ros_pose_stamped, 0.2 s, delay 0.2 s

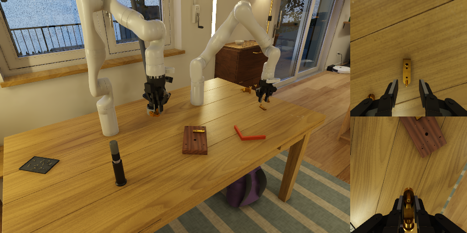R 436 -206 277, 0 0 -100, 95 31 0, 17. L 400 624 72, -1 0 -100, -34 -94 0, 38. Camera 1185 -617 687, -73 49 -48, 57 82 -3
right_pose: {position: {x: 0.4360, y: -0.2063, z: 0.2773}, orientation: {x: -0.586, y: -0.810, z: 0.000, w: 0.001}}
right_gripper: {position: 0.0172}
left_pose: {position: {x: 0.3995, y: 0.6237, z: 0.0719}, orientation: {x: 0.985, y: -0.175, z: -0.003, w: 0.001}}
left_gripper: {position: 0.0380}

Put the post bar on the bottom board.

right_pose: {position: {x: 0.4093, y: -0.1464, z: 0.2497}, orientation: {x: -0.384, y: -0.923, z: 0.001, w: 0.004}}
right_gripper: {position: 0.0095}
left_pose: {position: {x: 0.3994, y: 0.6241, z: 0.0615}, orientation: {x: 0.985, y: -0.174, z: -0.002, w: 0.000}}
